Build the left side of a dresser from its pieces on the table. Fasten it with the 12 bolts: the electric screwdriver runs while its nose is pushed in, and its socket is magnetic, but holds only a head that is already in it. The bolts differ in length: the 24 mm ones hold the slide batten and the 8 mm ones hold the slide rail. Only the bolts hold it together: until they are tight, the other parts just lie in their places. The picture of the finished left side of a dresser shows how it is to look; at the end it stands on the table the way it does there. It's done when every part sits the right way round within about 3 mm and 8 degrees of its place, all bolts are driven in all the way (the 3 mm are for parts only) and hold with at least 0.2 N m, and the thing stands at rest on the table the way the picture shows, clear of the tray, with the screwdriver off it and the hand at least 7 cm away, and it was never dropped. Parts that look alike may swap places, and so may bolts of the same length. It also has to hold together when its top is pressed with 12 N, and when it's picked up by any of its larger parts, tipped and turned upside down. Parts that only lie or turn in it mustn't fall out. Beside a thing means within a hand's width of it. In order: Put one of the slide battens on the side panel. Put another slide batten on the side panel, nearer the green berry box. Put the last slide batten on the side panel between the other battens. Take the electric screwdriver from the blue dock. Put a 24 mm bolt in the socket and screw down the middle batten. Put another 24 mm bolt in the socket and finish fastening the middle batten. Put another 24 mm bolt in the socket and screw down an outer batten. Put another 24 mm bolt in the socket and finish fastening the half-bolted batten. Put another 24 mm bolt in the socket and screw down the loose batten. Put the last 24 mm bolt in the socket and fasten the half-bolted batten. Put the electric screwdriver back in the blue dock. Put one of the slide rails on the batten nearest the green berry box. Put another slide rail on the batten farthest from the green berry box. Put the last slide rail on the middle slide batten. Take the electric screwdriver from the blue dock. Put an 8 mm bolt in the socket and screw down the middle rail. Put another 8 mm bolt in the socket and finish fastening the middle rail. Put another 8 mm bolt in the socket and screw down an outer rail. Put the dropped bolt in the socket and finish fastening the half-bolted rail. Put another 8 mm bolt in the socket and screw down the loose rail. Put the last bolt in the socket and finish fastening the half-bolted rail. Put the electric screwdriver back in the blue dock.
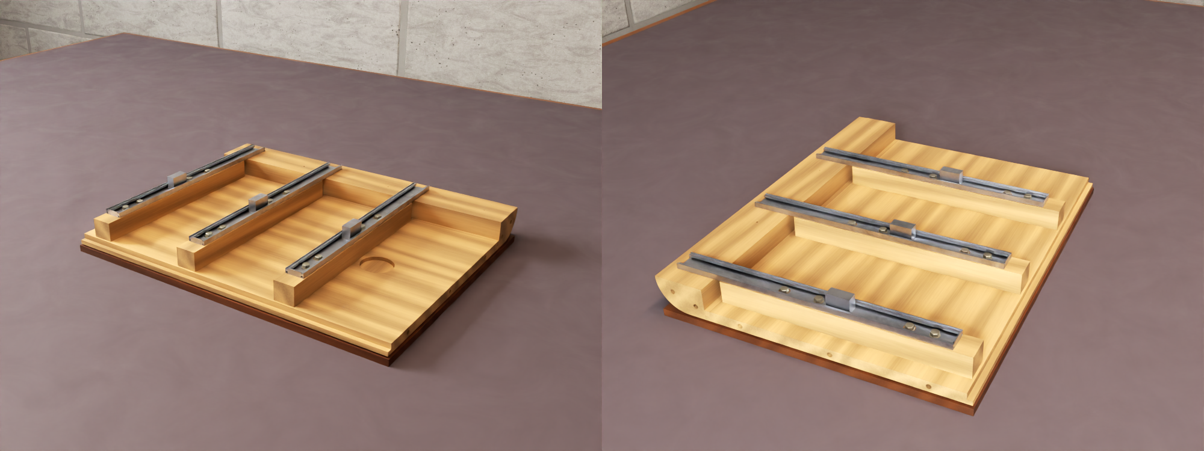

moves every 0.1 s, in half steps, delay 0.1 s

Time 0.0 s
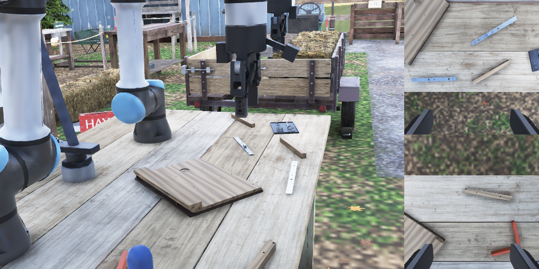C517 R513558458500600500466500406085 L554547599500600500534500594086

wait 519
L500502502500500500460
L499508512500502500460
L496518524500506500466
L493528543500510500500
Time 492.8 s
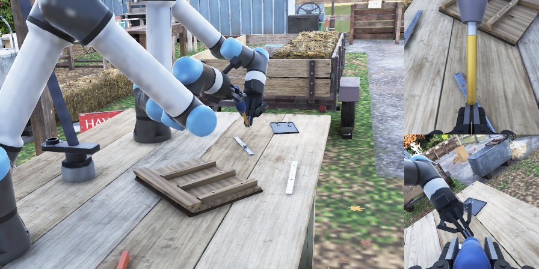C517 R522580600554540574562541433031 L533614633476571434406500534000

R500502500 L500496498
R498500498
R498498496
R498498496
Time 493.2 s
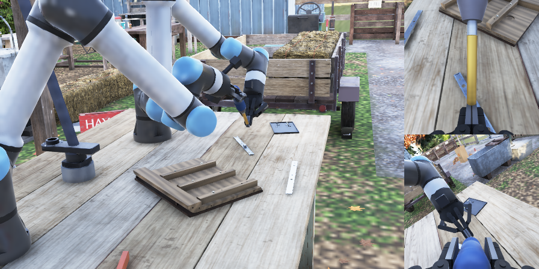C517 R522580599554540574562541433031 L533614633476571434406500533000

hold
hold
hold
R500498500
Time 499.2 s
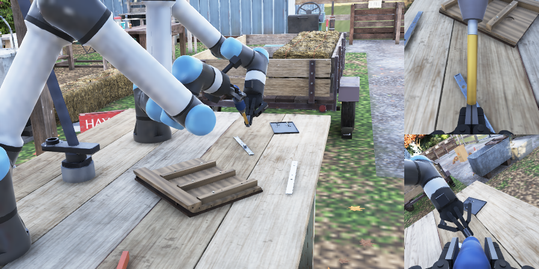C517 R522579599554540574562541433031 L533614633476571433406500533000

hold
L500500500500500500514
L500500500500500500508
hold
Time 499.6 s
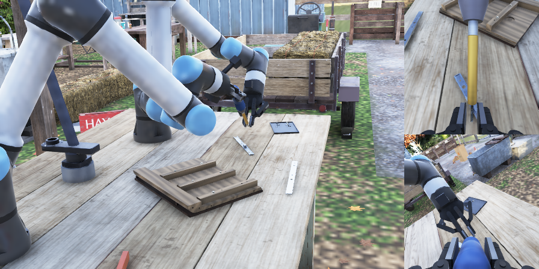C517 R522579599554541574562541433031 L533614633477571433406500533019

hold
hold
L500498502
L502492506
R500496496 L505486512
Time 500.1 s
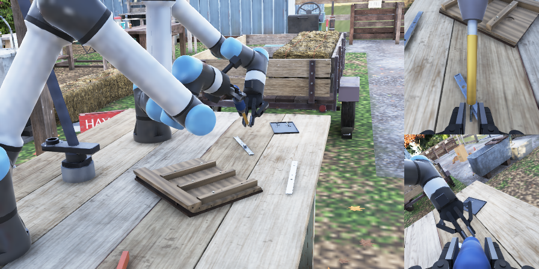C517 R522579599554541574562541433031 L533614633477571433406500533014

R497492492 L505484514
R496484476496500502500 L505484514
R497474458490500505500 L505486512
R500464438482500505500
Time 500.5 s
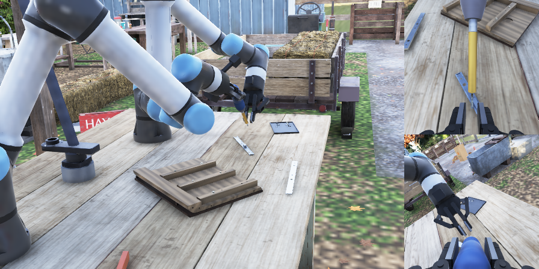C517 R521578597554542573561541432031 L534611636477571433406500533014

R498462420474500508500 L502498502
R497460404469500510500
R497462400465500512500
R495468396465500514500
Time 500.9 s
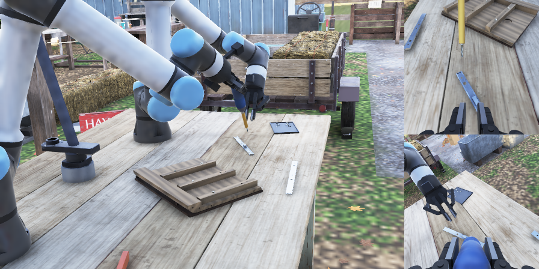C517 R521569577550560563559530425031 L535610637477571433406500533014

R494476390463502513500
R498486388463502513500
R500494390463500513500
R501502396465500512500
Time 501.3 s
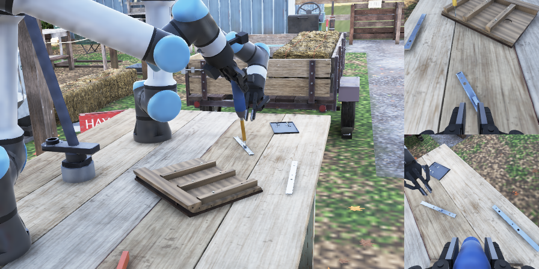C517 R519566553543579544557514419031 L535610636477571433406500533014

R501510404467502512500
R501518424473502510500
R498520448480500507500
R500520472488500503500
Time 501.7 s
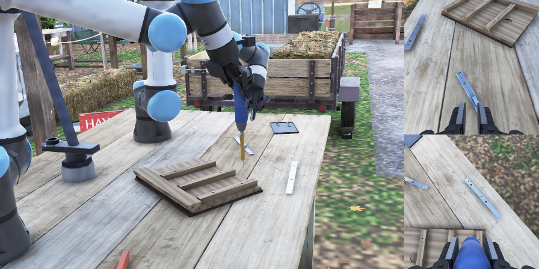C517 R519568536536589527556502417031 L535610636477571433406500533014

R501518488
R500510498
R500502500
hold
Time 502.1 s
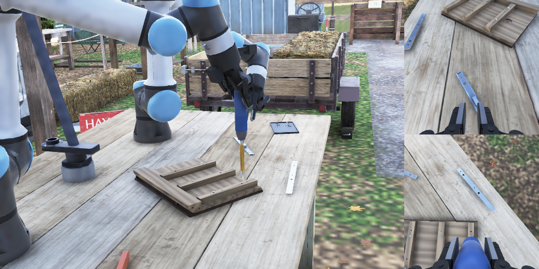C517 R519571532535591522556499417031 L535610636477571433406500533014

hold
hold
hold
hold
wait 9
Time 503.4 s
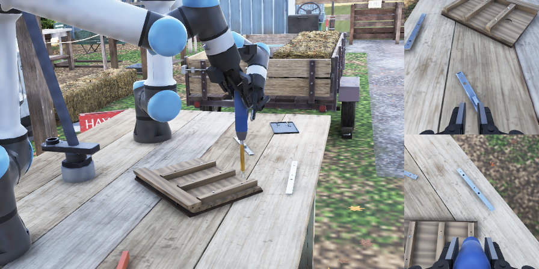C517 R519571532535591522556499417031 L535610636477571433406500533014

hold
hold
hold
hold
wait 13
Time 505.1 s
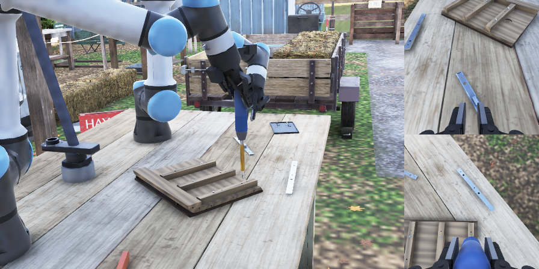C517 R519571532535591522556499417031 L535610636477571433406500533014

hold
hold
hold
hold
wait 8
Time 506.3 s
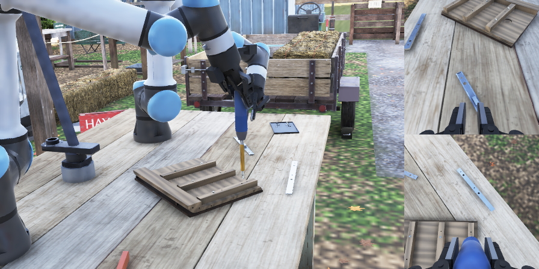C517 R519571532535591522556499417031 L535610636477571433406500533014

hold
hold
hold
hold
hold
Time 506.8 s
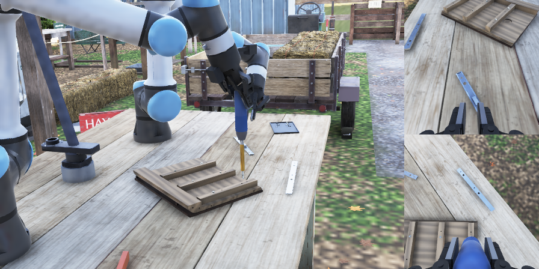C517 R519571532535591522556499417031 L535610636477571433406500533014

hold
hold
hold
hold
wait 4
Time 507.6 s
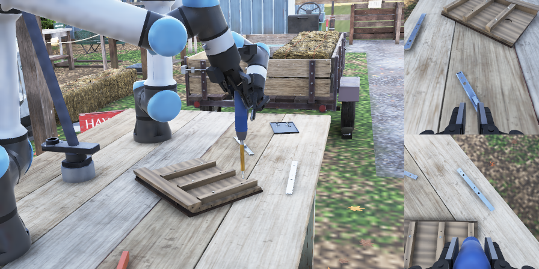C517 R519571532535591522556499417031 L535610636477571433406500533014

hold
hold
hold
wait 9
R498500498
